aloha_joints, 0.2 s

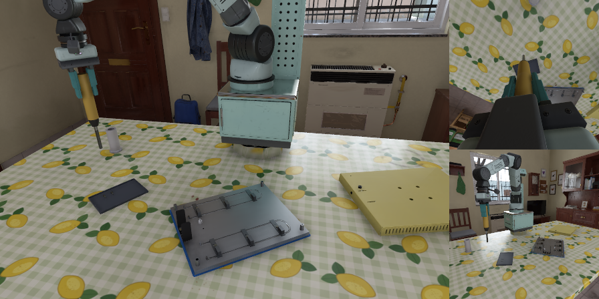R joints 29 37 -34 90 23 59 60, 323 -442 1055, 0 0 -100, -77 64 0, 31. Camera 1001 154 1282, -85 -25 -46, -26 96 -4
[0.509, 0.647, -0.595, 1.579, 0.404, 1.038, 1.055, 0.34]

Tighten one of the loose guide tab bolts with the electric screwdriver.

[0.433, 0.640, -0.542, 1.583, 0.371, 1.022, 0.993, 0.00]
